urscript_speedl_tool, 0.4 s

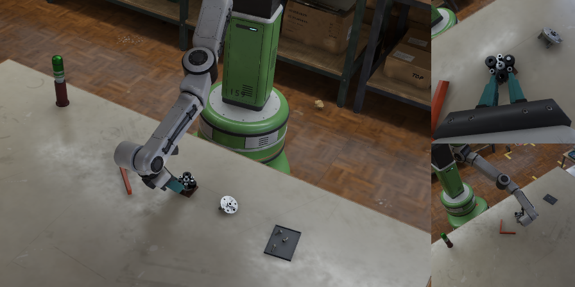R -56 1312 1420, 53 77 35, 55 0 -84, 25. Base. Camera 1349, 3 63 78, 100 -5 0

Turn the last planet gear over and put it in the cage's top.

speedl(in_tool([-0.005, -0.001, 0.009, 0.00, 0.00, 0.00]), a=5)
rq_move(255)
set_base([0.000, 0.000, 0.000])
